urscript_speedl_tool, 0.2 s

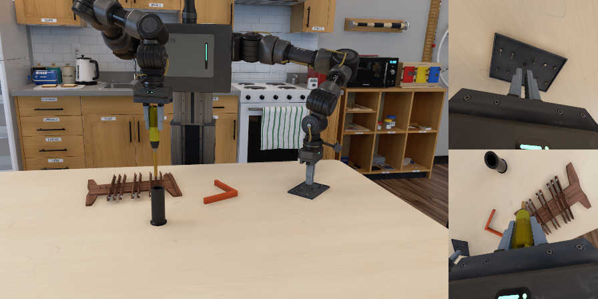R -212 248 1143, 1 100 0, -98 1 19, 29. L 318 466 1278, 0 100 1, -54 1 -84, 8. Base. Camera 503, 1 27 96, 100 -2 0

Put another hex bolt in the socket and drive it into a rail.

speedl(in_tool([0.000, 0.000, 0.000, 0.00, 0.00, 0.00]), a=5) # right
rq_move(255) # right
speedl(in_tool([-0.001, 0.005, -0.001, 0.00, 0.00, -0.36]), a=5) # left
rq_move(234) # left
set_base([0.000, 0.000, 0.00])
